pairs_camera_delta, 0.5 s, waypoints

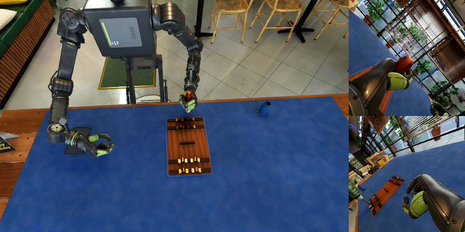R -270 113 761, 82 -14 55, 45 75 -48, 2, tips 18 35 107, 18 60 108, 6 44 74, -10 40 66, -21 39 59. L 18 -41 784, -74 54 -39, -67 -55 51, 0, tips 35 -64 102, 20 -37 68, 5 -36 68, -9 -32 64, -22 -31 61. Base. Camera 824, -2 -53 -85

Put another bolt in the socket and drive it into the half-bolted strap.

R: position x=+0 y=+0 z=+0 thumb thumb_x=+0 thumb_y=+0 thumb_z=+0 index index_x=+0 index_y=+0 index_z=+0 middle middle_x=+0 middle_y=+0 middle_z=+0 ring ring_x=+0 ring_y=+0 ring_z=+0 little little_x=+0 little_y=+0 little_z=+0 | L: position x=-2 y=+0 z=+0 rotation rx=+0.2 ry=+0.2 rz=-0.2 thumb thumb_x=+0 thumb_y=-2 thumb_z=-1 index index_x=+2 index_y=-10 index_z=-10 middle middle_x=+0 middle_y=-10 middle_z=-10 ring ring_x=-1 ring_y=-12 ring_z=-10 little little_x=+0 little_y=-10 little_z=-15 | base forward=+0 left=+0 turn_left=+0.0
